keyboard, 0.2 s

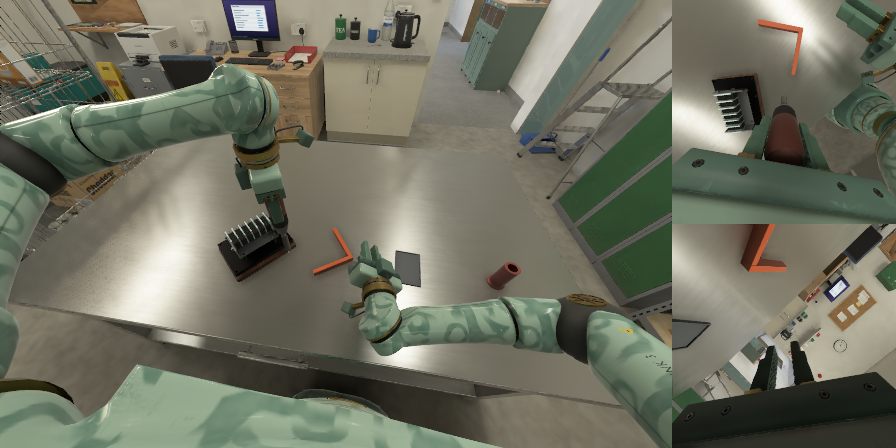R 86 477 320, -1 24 97, -85 -51 12, 20. L -125 336 322, 0 100 0, 35 0 -94, 37. Base. Head 10 50. Camera 626, 0 77 64, 100 0 0

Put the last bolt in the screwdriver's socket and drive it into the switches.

R> d29 r11 w5 k4 e9 j10 L> a38 f1 w9 e13 x10
